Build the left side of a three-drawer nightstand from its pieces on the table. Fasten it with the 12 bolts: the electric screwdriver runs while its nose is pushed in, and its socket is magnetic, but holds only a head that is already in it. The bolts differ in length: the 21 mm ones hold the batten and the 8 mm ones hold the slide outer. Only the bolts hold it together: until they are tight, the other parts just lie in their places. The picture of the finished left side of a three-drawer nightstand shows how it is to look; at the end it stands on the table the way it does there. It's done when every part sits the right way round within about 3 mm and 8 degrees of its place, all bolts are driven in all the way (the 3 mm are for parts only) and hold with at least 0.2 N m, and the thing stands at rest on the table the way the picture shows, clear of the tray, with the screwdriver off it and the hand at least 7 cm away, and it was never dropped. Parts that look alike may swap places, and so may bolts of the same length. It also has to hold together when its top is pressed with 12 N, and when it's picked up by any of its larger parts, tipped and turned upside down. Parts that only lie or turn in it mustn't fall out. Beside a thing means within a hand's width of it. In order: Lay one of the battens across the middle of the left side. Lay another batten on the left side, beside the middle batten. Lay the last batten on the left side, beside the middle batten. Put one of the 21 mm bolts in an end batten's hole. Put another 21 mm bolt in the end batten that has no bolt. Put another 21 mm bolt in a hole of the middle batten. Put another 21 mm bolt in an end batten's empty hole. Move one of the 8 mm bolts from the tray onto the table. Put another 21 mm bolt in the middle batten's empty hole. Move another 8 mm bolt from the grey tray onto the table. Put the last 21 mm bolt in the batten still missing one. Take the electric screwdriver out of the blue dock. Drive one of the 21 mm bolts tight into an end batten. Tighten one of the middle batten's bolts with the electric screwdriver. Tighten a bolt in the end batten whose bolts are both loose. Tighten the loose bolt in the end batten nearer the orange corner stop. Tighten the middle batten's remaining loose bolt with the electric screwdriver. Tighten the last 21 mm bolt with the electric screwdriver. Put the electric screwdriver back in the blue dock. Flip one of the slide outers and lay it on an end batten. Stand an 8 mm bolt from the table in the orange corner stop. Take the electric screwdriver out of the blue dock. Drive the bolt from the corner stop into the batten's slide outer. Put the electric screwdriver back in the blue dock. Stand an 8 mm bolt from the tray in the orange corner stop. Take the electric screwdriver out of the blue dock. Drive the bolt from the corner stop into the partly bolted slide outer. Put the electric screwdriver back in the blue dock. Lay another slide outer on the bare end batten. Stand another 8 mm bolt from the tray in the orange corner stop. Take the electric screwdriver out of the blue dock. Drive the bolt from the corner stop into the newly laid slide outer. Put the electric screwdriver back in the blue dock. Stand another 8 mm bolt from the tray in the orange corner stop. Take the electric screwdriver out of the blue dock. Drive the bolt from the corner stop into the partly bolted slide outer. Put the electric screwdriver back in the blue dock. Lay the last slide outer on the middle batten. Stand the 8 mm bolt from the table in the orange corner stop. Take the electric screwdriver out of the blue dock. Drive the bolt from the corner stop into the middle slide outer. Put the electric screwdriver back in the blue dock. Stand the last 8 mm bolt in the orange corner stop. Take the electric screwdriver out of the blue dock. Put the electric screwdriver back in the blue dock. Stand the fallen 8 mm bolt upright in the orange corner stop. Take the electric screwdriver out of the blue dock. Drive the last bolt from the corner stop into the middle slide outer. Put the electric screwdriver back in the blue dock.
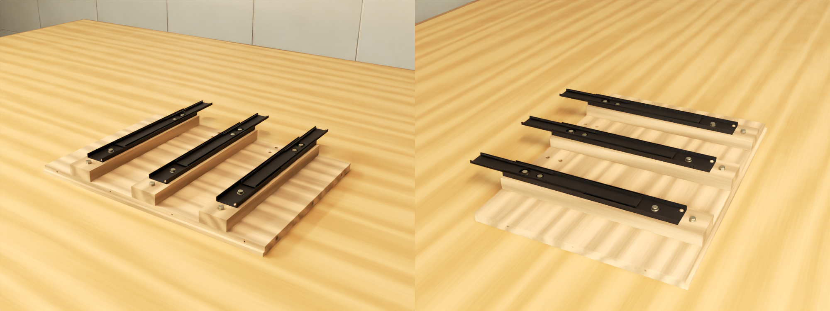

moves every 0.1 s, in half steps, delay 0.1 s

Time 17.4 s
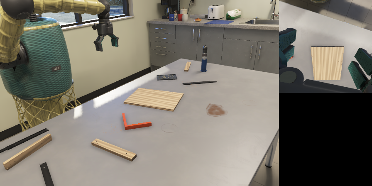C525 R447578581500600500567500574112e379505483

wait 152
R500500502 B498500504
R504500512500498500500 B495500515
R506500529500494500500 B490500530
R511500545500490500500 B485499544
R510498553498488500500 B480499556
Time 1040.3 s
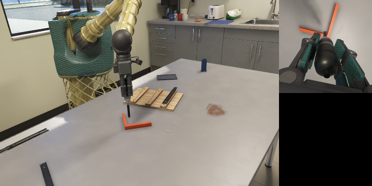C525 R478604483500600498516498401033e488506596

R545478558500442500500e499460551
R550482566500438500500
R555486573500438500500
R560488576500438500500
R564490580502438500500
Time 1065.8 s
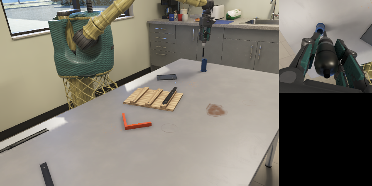C525 R618589663497600500403497476033e503502654

R510506513500486498500
R505502505
R500500502
hold
hold
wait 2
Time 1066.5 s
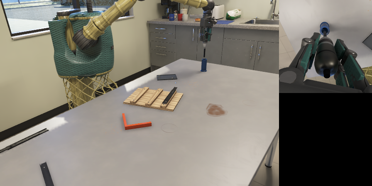C525 R619590664498600500405498470033e504503654

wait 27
R500502500
R500512500
R502526500e507512507
R502540500500498500500
R500550500
R499554496
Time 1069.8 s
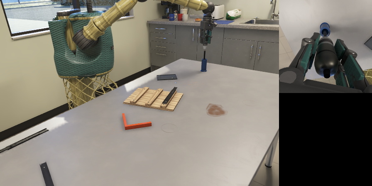C525 R620596664498600500405498469033e506506655

R499556496
R498556498
R498542500
R498524500
R498510500
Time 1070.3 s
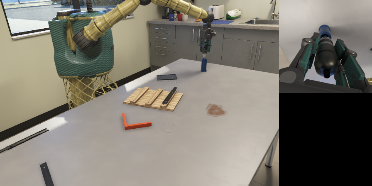C525 R620612664498600500405498469033e509512654

hold
hold
hold
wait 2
R498500500
R498502500
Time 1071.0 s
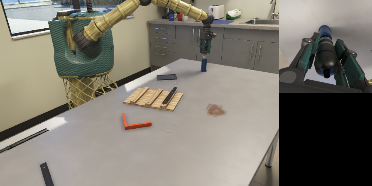C525 R620613664498600500405498469033e509512654

R498504502
R500506502
R500508502
R500508502
R498508502
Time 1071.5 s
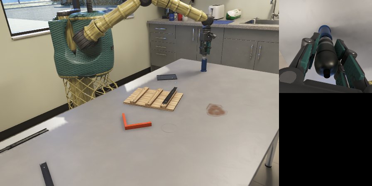C525 R620616664498600500405498469033e510513654

R498508500
R498506500
R498496500
hold
hold
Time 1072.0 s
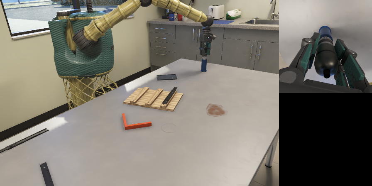C525 R620617664498600500405498469033e510513654

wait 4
R498498502500500500517
R496498503500500502500
hold
R500500500
hold
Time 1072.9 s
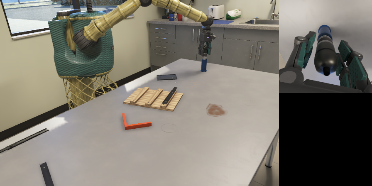C525 R619617664497600500405498469050e510513654

R500494500
R500488500
R500476500
R502462498500500500506
R502442498
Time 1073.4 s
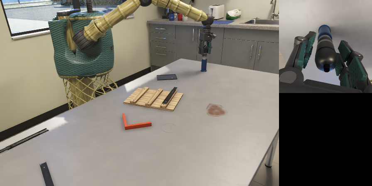C525 R619614664497600500405497469050e509512654

R498430498500500500512
R498426500
R500432502
R503450504
R502468502
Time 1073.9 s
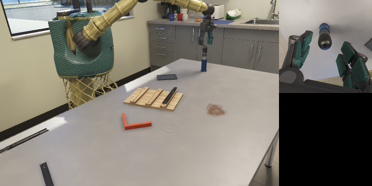C525 R620595664498600500405498469062e505505654

R500484502
hold
hold
R500500500
hold
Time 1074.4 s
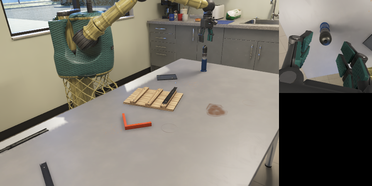C525 R620592664497600500405497469062e505505654

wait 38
R498496500
R498492500
R498484500
R500478498
R496474484
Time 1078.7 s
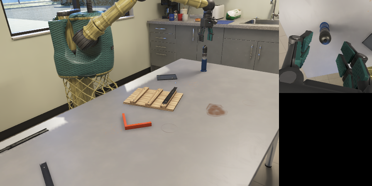C525 R620589664497600500405497469062e504504654

R492472471
R488478461
R488488459
R489496467
R492500475
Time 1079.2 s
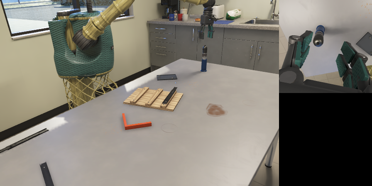C525 R617584655497600500405498469062e501500648

R496500484
hold
hold
hold
hold
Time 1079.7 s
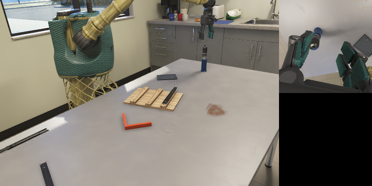C525 R616584652497600500405497469062e501499647

hold
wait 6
R497500496 B501500495
R493500479500504500500 B503500483
R484500446500508500500 B505500469
R474498419500510500500e479480465 B507500456
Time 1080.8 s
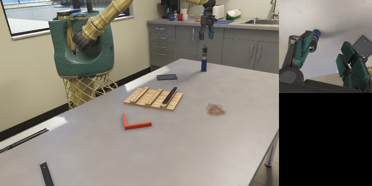C525 R615584646497600500404497472062e499499644

R465498412502510500500 B509500444
R463498423502510500500 B510499435
R464500434500510500500 B511499431
R472498458 B511499430
R485498480498504500500 B511499430
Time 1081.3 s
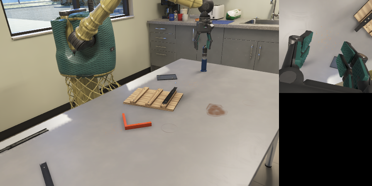C525 R584584572498600501400498506062e473493606

R495498497 B510499435
R510500513500498500500 B509499444
R529500532500494500500 B508500455
R549500547498492500500 B505500468
R563500560498490500500e543518534 B503500482
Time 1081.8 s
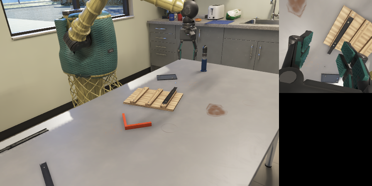C525 R557584535498600502403498526062e458495593

R566498565500488500500
R563498562500490500500
R547500546500492500500
R524500525
R510498511500498500500
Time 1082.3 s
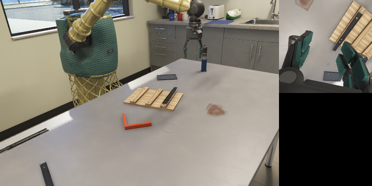C525 R569584546498600501402498519062e466499598

R503498504
R502500502
hold
R498500498
hold
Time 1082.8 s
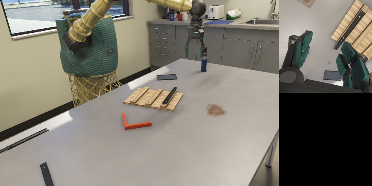C525 R570584547498600501402497518062e466500599

R500498502
hold
R502500502
hold
hold
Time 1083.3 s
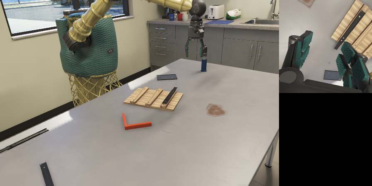C525 R570584547498600501402497518062e466500599

hold
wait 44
R496498499500504500500
R492496497500508500500
R483494494500516500500
R468492490500524500500
